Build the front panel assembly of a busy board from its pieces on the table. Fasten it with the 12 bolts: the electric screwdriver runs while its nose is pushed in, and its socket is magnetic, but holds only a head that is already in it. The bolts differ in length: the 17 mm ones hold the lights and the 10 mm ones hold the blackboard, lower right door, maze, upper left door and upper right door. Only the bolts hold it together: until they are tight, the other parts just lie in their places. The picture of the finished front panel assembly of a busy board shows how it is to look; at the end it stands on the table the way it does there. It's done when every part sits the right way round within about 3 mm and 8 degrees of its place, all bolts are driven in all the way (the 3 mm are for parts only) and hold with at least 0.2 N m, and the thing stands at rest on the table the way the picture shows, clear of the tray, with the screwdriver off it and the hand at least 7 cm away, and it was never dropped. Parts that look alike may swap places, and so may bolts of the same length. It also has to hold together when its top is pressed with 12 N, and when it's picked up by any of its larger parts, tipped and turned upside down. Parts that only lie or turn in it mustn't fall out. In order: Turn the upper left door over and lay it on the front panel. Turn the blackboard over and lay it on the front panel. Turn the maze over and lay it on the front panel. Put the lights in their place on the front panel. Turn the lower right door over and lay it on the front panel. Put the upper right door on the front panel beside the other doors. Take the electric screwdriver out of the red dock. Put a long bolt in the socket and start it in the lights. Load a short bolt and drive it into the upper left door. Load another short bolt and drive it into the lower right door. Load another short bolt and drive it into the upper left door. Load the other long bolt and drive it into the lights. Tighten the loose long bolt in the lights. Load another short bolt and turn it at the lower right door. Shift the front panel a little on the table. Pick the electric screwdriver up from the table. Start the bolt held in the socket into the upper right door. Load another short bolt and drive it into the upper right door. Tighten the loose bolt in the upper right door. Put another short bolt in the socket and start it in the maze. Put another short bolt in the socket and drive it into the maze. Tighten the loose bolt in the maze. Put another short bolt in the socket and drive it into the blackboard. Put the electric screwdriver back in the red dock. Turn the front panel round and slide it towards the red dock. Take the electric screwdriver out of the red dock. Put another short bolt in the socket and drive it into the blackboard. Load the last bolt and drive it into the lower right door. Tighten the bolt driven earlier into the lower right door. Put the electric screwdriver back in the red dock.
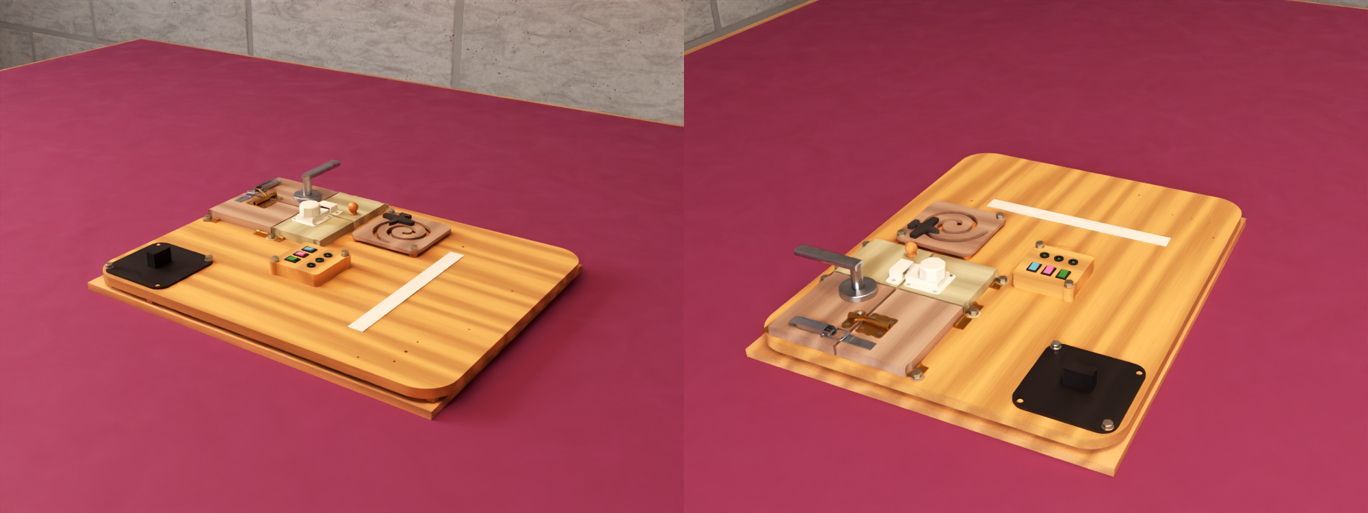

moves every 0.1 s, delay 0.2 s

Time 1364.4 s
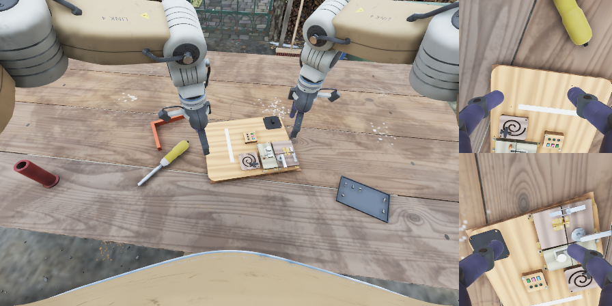C557 R549618352499600500481500402070t500457646i500543646e570532304 L478615335500600500468500595070t500543646i500457646e438526304 E500557

hold
hold
hold
hold
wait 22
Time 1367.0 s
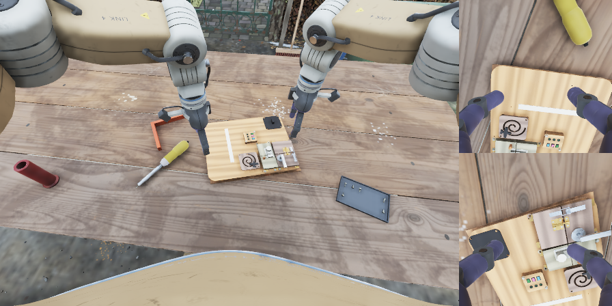C557 R549618352499600501481500402070t500457646i500543646e570532304 L478615335500600500468500595070t500543646i500457646e438526304 E500557

hold
hold
hold
hold
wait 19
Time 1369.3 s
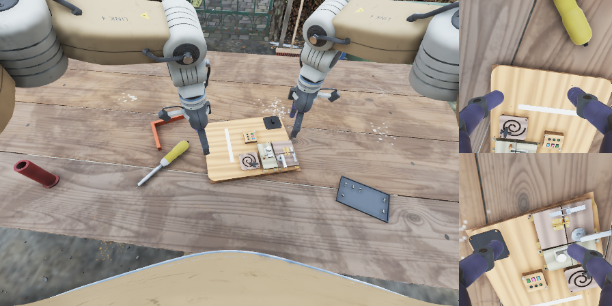C557 R549618352499600501481500402070t500457646i500543646e570532304 L478615335500600500468500595070t500543646i500457646e438526304 E500557

hold
hold
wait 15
R500498497500499500500t500499500i500501500 L497499497
R499498494500494500500 L492498495500498500500
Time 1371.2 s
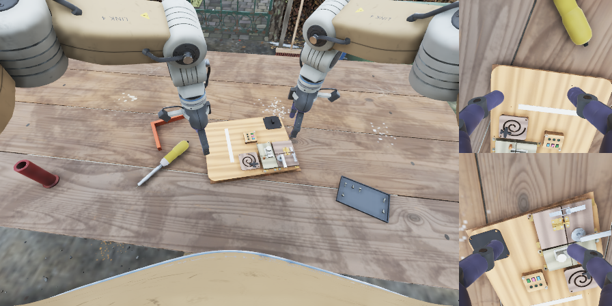C557 R549618352499600501481500402070t500457646i500543646e570532304 L478615335500600500468500595070t500543646i500457646e438526304 E500557

R497498490500487500500t500497500i500504500e504493499 L484497492500497500500
R495499485500478500500t500497500 L474496488500496500500
R495499481500471499500t500495500i500506500 L465495484500494500500e462493499
R494498479500466499500t500496500i500504500 L460494482500493499500
